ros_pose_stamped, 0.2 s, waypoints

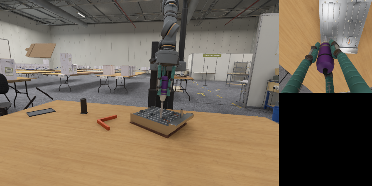R 630 26 965, 8 -5 -100, -98 -20 -7, 36. Base. Camera 1294 29 1086, -97 -18 -19, -19 98 2
pose: {position: {x: 0.6299, y: 0.0261, z: 0.9648}, orientation: {x: -0.774, y: 0.631, z: -0.048, w: 0.009}}
gripper: {position: 0.0364}
base: {forward: 0.0000, left: 0.0000, turn_left: 0.000}

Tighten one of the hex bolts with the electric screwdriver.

pose: {position: {x: 0.6292, y: 0.0257, z: 0.9653}, orientation: {x: -0.774, y: 0.631, z: -0.043, w: 0.009}}
gripper: {position: 0.0004}
base: {forward: 0.0000, left: 0.0003, turn_left: 0.000}
